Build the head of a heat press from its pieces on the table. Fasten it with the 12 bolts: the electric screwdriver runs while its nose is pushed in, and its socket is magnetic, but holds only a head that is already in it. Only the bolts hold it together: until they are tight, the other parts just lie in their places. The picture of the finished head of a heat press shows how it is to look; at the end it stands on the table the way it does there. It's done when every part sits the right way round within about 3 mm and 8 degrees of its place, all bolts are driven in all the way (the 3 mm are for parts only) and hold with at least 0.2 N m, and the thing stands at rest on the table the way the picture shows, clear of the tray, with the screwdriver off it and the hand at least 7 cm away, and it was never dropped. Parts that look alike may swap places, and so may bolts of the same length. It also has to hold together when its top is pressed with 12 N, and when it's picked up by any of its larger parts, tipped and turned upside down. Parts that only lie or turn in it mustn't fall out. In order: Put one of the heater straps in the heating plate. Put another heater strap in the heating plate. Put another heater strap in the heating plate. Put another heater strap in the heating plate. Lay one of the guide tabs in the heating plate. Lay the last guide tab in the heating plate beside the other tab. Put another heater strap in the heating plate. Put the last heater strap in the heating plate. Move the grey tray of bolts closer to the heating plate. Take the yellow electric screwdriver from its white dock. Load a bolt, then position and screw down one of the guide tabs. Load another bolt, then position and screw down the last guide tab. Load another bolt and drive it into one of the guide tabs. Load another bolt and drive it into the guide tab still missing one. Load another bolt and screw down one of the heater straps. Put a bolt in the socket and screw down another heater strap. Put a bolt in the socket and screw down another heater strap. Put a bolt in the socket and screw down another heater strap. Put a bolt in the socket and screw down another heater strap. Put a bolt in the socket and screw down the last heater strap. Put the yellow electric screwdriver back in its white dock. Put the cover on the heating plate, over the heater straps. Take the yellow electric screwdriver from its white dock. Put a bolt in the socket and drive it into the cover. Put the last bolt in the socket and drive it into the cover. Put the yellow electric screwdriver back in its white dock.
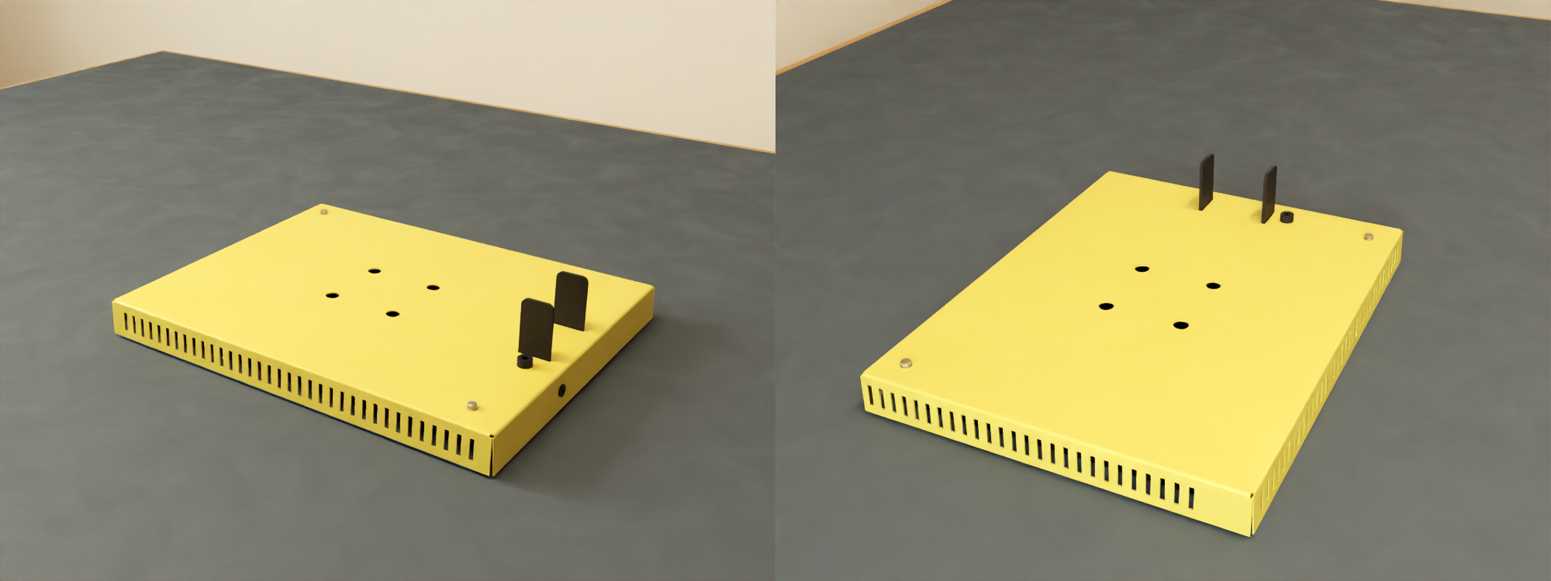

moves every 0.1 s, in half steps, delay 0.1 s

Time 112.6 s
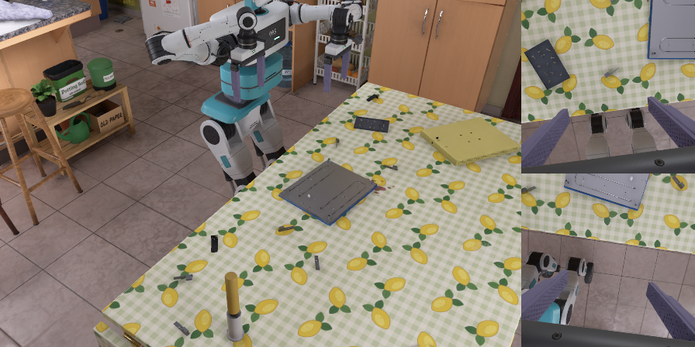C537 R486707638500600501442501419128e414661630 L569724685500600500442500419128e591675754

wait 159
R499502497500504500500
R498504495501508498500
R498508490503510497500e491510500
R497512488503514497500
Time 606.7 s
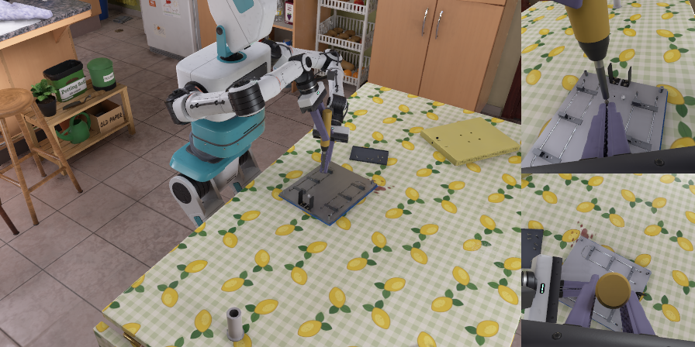C537 R553728597537591483459500409031e487662545 L551767600477564426404500529002e568717724

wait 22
L500496500
L499490497
R500498500500514500500 L500486496
R499500497500538500500 L501486498
R499500497500554500500 L500490500
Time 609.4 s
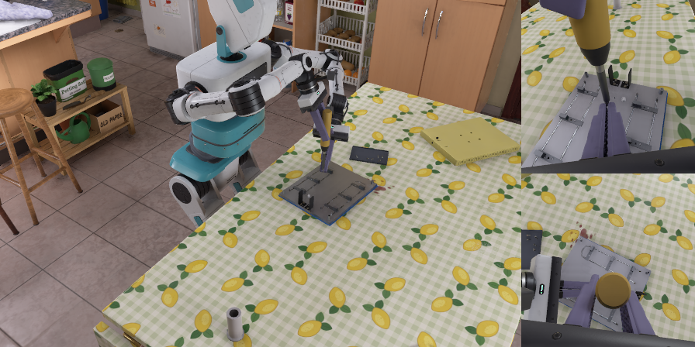C537 R553728597537591482455500411031e488661546 L551766599477564426404500529002e568717724

R496500498500558500500 L500494500
R495502496500558500500 L500496500498500499500
R495502496501560498500
R495502498501560498500
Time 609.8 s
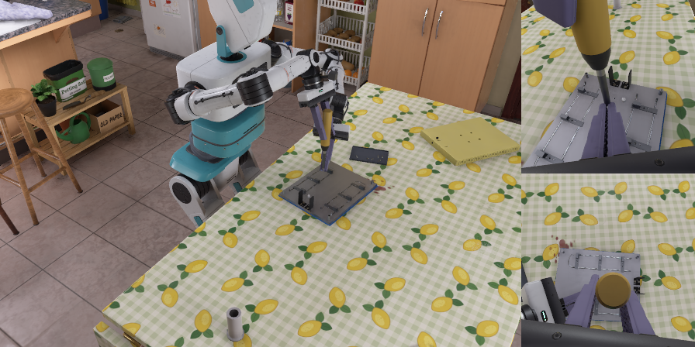C537 R553728596526591468422500437031e493659556 L551765599478564427404500529002e568717724

R495502498500558500500
R495502498500558500500
R494502499500558500500
R494502499500558500500
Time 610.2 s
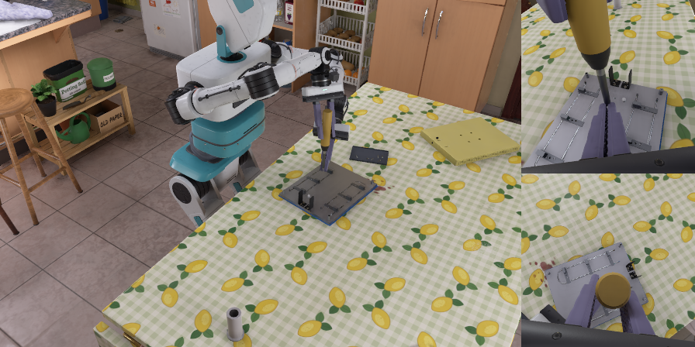C537 R552728595509591461402500478031e498659565 L551765599478564427404500529002e568717724

R493504501501558498500 L500496500
R496504500499544497500
R498502499500520500500
R500502500500504500500
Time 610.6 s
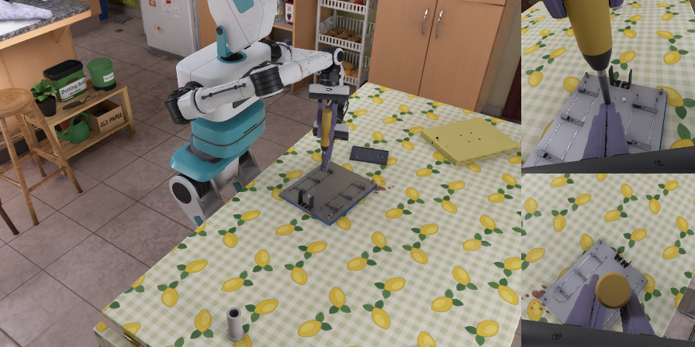C537 R550728595493591460402501519031e501662571 L551765599478564427404500529001e569717724

hold
hold
hold
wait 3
L499500502
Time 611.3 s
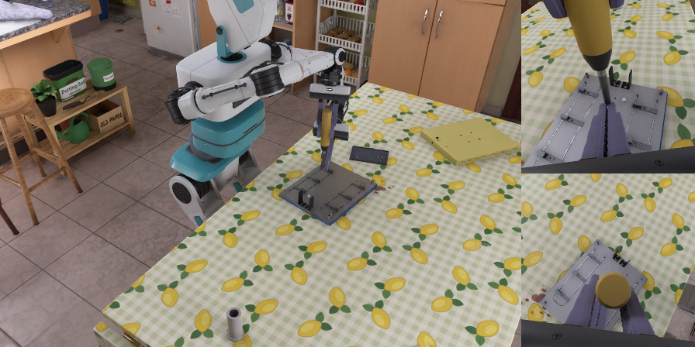C537 R550728596492591460402501522031e501662572 L551765599478564427404500529002e568717724

L498502504
L498502504
R501500498500496500500
R503500499500474500500e491488490 L499496502
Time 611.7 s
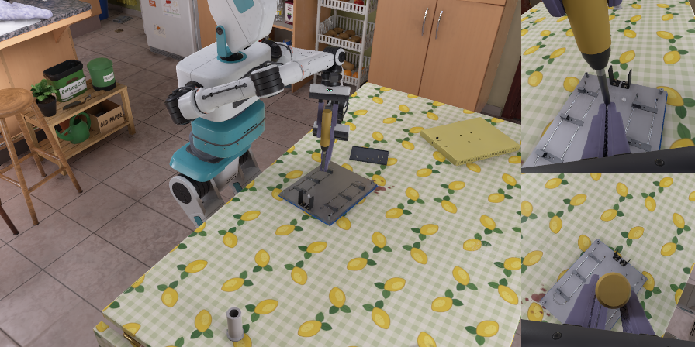C537 R550728596492591460402501521031e501662572 L551765600478564426404500529002e568717724

R504500500500452500500 L499492502
R504500500498442499500
R504500500500440500500
R504500500500442500500
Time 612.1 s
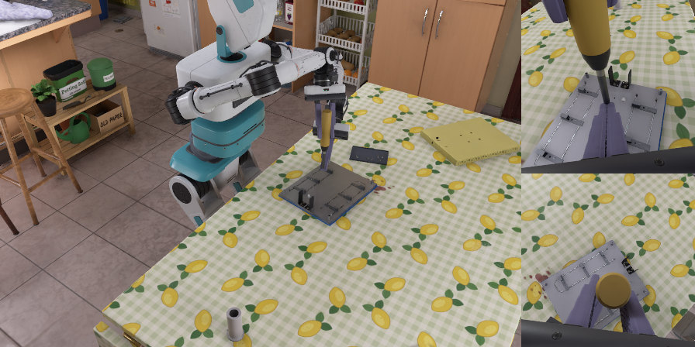C537 R551728596504591459400501491031e499659568 L551765600478564426404500529000e568716724

R505500502500442500500 L500498500
R505500502499442502500
R505500502499440502500
R503500503500440500500
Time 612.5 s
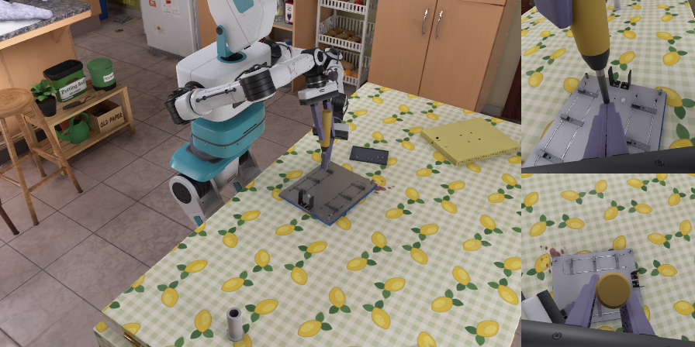C537 R552728596523591466417500444031e495659559 L551765600478564426404500529000e568716724

R504498506503442499500 L498502499
R504498506502442501500
R498498499500516500500 L500500500
hold
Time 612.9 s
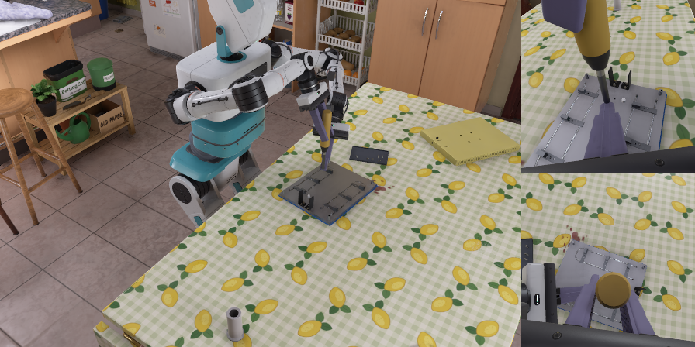C537 R553728596534591477445499417031e489660549 L551764600478564426404500529000e568716724

hold
hold
hold
hold
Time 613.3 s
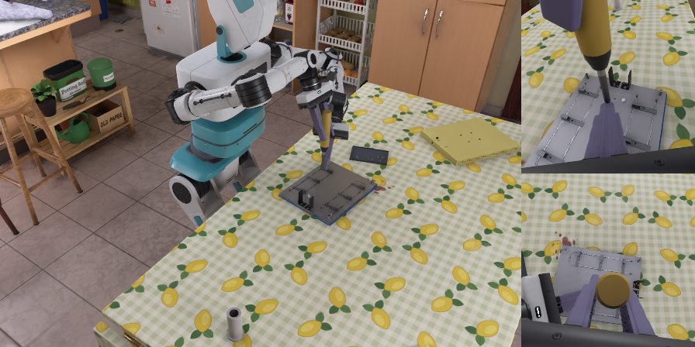C537 R553728596530591471432499427031e492660553 L551764600478564426404500529000e568716724

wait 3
L500500500500500500514
L500500500500500500509
hold
hold
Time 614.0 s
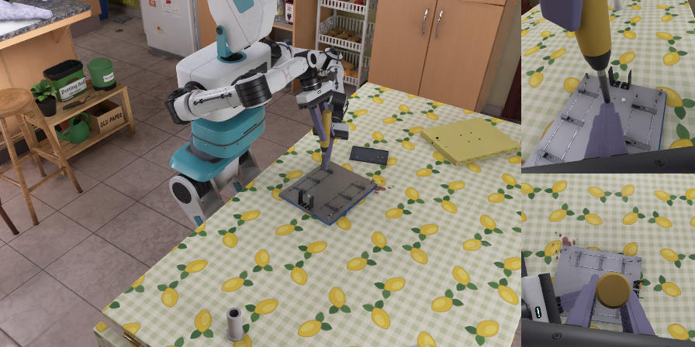C537 R553728596530591471432499427031e492660553 L551764600478564426404500529000e568716724

hold
hold
L501506507
L507518518
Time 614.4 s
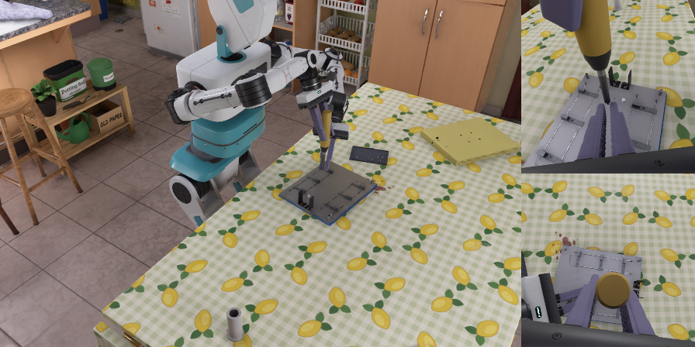C537 R553728596530591471432500427031e492660553 L551764600478564426404500529008e568716724

L522528534503498499500
L546528549507498499500
R498500504500492500500 L564524557513496499500
R495504511501478503500 L578516561517494497500
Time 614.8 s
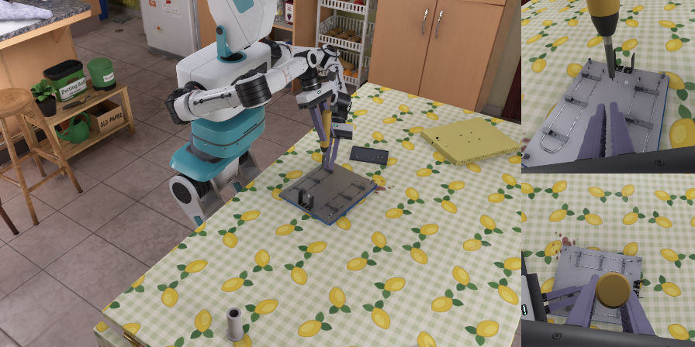C537 R553728596530591471432500427031e492660553 L558770608479566428404500528008e566715730

R491510520504462506500 L582510561519494496500
R489514530506448507500 L583508563519494496500
R486518536504438506500 L582508561519494497500
R485522539503432503500 L586508558519494497500
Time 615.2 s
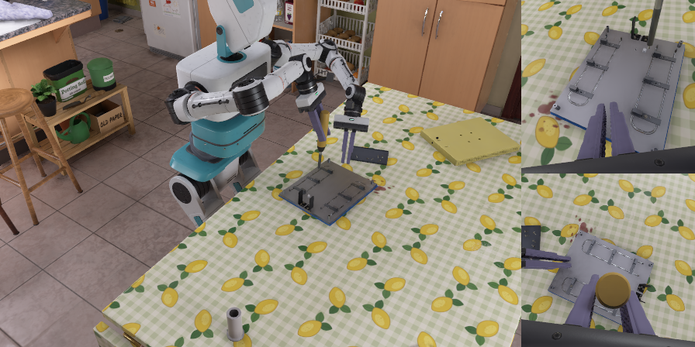C537 R551731602534593485459500409031e490663548 L576772622484576437403499523008e564710734

R486522537503432499500 L586508558519492496500
R485522535502434496500 L583506559518492495500
R486528531502440495500 L582506561518494495500e507486494
R492540523502452495500 L582506561519492496500
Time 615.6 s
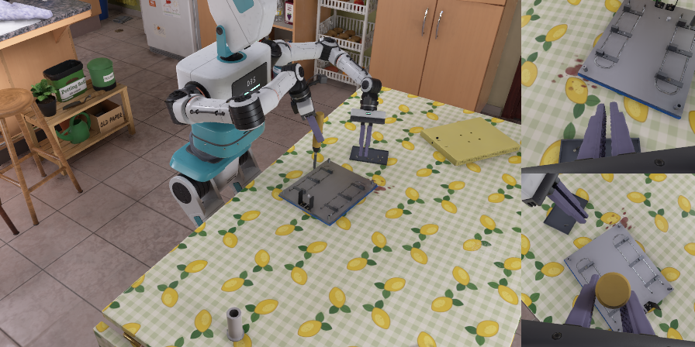C537 R547737610539592505509501400031e487670541 L595774635489584447402499518008e565708734

R499548513500468496500 L576512556518492495500
R500548504499486497500 L563526545515494496500
R499536502500496500500 L543538532511496496500
L519542515
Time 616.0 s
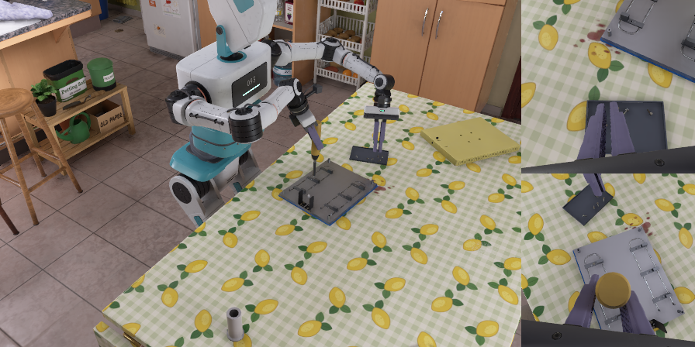C537 R547747612539591513529501404031e486678537 L611778646494590457401500513008e567707731

L505532504
L500516500
R500498500 L500504500
hold
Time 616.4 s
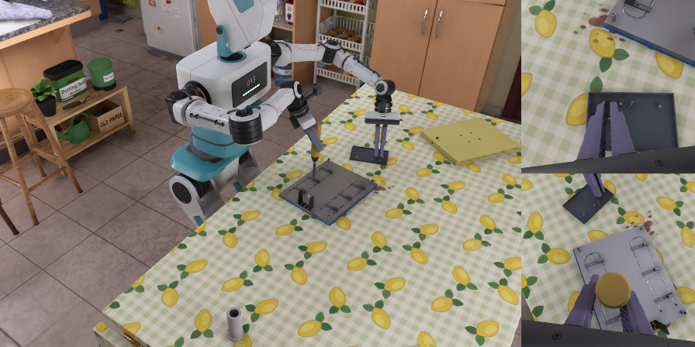C537 R547748612539591513529501404031e486679536 L612784647495591458401500513008e567709730

hold
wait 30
L500502500
R499502497 L502506501
R498506495 L502510501
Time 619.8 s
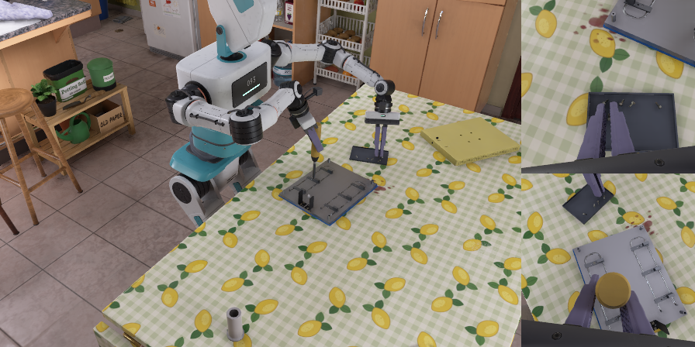C537 R547748612539591513529501404031e486679537 L612784647495591458401501513008e567709730

R497508497 L501510498
R498506499 L501508498
hold
hold
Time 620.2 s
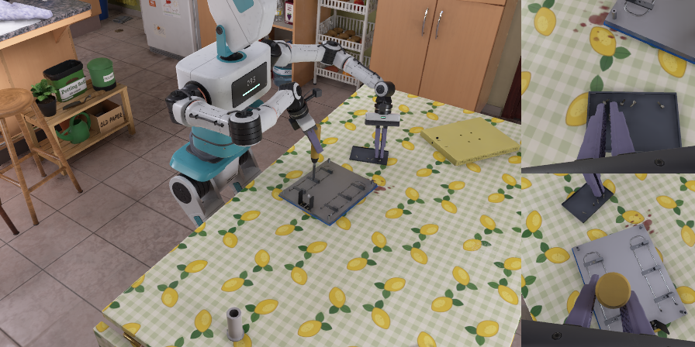C537 R547749612539591513529501404031e486680536 L612785647495591458401501513008e567710730

hold
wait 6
R500498500
R499496502
hold
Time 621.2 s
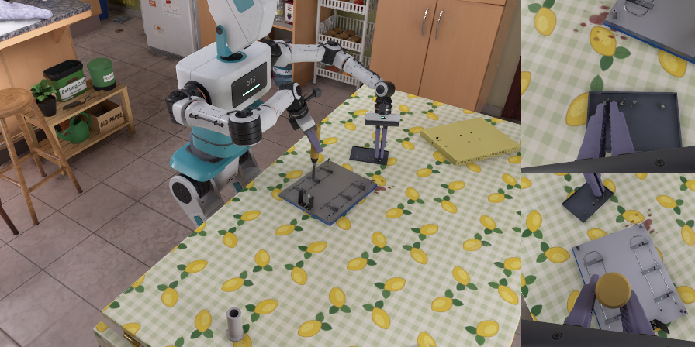C537 R547749612539591513529501404031e486680536 L612785647495591458401501513008e567710730

Re499492502
R502502501
R502504501
R500504500
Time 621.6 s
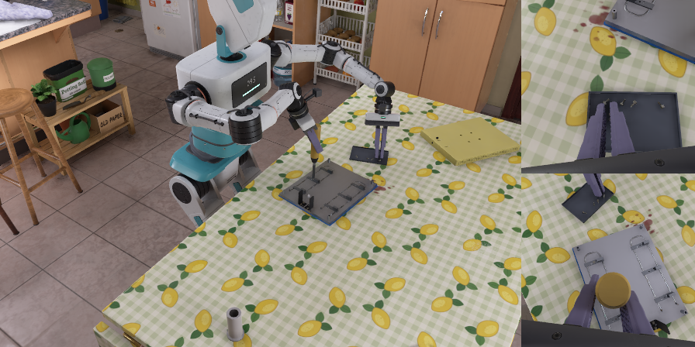C537 R547749612539591513529501404031e486679536 L612785647495591458401501513008e567710730

hold
hold
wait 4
R500500500
R500506500
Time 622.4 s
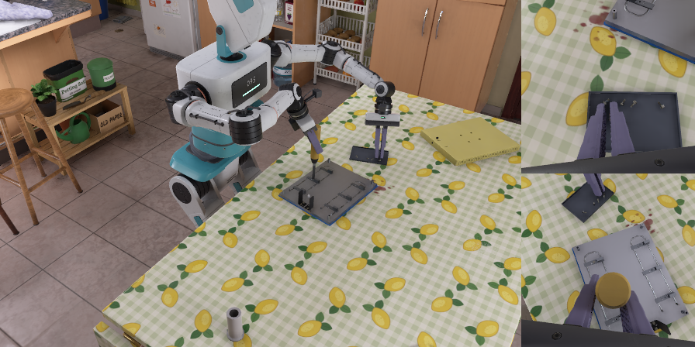C537 R547750612539591513529501404031e486679536 L612785646495591458401501513008e567710730

R500506500
hold
hold
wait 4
R500504500 L500504500502500501492
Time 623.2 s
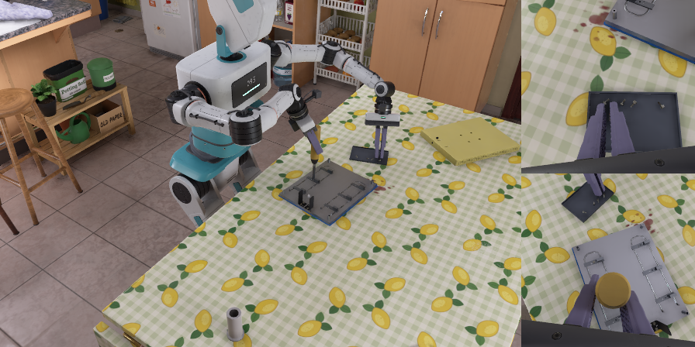C537 R547750612540591513529501404031e486680536 L612785647495591458401501513008e567710730

R500506500
R501508503
R501510503
R499510502
